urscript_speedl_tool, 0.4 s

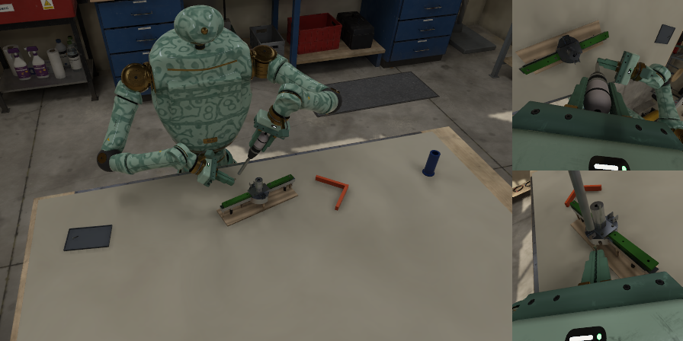R -92 1061 1134, 83 56 0, 0 0 -100, 2. L 7 894 1133, -46 89 -1, -89 -46 0, 36. Base. Camera 1159, 0 66 75, 100 0 0

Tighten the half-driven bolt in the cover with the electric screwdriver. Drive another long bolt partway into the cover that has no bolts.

speedl(in_tool([0.000, 0.000, 0.000, 0.00, 0.00, 0.00]), a=5) # right
rq_move(255) # right
speedl(in_tool([-0.004, -0.002, 0.064, 0.00, 0.00, 0.00]), a=5) # left
rq_move(194) # left
set_base([0.000, 0.000, 0.000])
